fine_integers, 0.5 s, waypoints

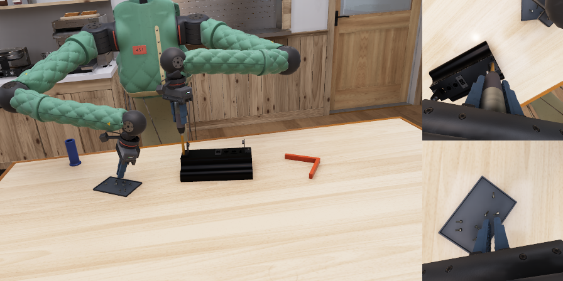R 737 -128 42, -7 -39 -92, -94 -28 19, 8. L 713 108 213, 0 -1 -100, -77 -64 0, 31. Base. Camera 1909 113 635, -92 8 -39, 12 99 -8
73673,-12818,4201,22465,-16129,2360,775,71268,10848,21334,28379,-13315,56,3094,0,0,0

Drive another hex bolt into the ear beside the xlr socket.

73673,-12818,3801,18322,-21118,3808,887,71246,10795,20933,28440,-13341,56,2090,-2,-60,0
